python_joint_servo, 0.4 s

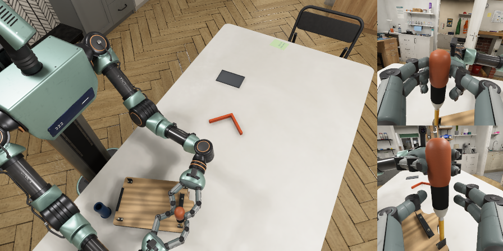R joints 42 11 50 97 -86 3, 662 -114 218, 19 98 -3, 98 -19 -1, 43, tips 0 -30 145, 12 30 147, -12 30 146. L joints 44 -11 53 80 -74 10, 663 -99 265, 16 -99 1, -99 -16 4, 27, tips 0 21 144, 12 -23 146, -12 -23 146. Torso joints 671. Base. Camera 833 -250 1088, -32 46 -83, 86 51 -5
right.servo_j([0.725, 0.195, 0.874, 1.688, -1.503, 0.047])
right.gripper.move(0.043)
right.move_thumb(0.000, -0.030, 0.145)
right.move_index(0.012, 0.030, 0.147)
right.move_middle(-0.012, 0.030, 0.146)
left.servo_j([0.763, -0.198, 0.931, 1.400, -1.296, 0.169])
left.gripper.move(0.027)
left.move_thumb(0.000, 0.021, 0.144)
left.move_index(0.012, -0.023, 0.146)
left.move_middle(-0.012, -0.023, 0.146)
torso.move(0.671)
base.move(0.000, 0.000, 0.000)

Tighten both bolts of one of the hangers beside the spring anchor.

right.servo_j([0.712, 0.199, 0.896, 1.693, -1.503, 0.056])
right.gripper.move(0.044)
right.move_index(0.012, 0.030, 0.146)
right.move_middle(-0.012, 0.031, 0.146)
left.servo_j([0.752, -0.203, 0.947, 1.394, -1.295, 0.175])
left.gripper.move(0.012)
left.move_thumb(0.000, -0.009, 0.128)
left.move_index(0.012, 0.004, 0.135)
left.move_middle(-0.012, 0.002, 0.136)
